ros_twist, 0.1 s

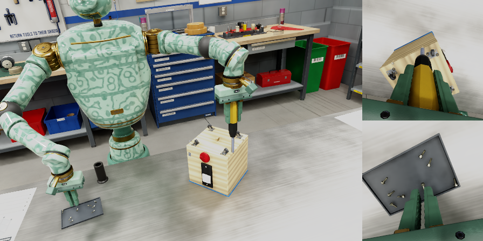R 501 -211 50, 0 0 -100, -9 -100 0, 7. L 597 386 315, -1 0 -100, 0 -100 0, 28. Base. Camera 1318 51 730, -87 19 -46, 26 96 -9

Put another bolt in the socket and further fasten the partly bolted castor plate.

right_twist: {linear: {x: -0.026, y: 0.000, z: -0.043}, angular: {x: -0.08, y: -0.01, z: -0.09}}
right_gripper: {position: 0.008}
left_twist: {linear: {x: 0.000, y: 0.000, z: 0.000}, angular: {x: 0.00, y: 0.00, z: 0.00}}
left_gripper: {position: 0.000}
cmd_vel: {linear: {x: 0.000, y: 0.000}, angular: {z: 0.00}}
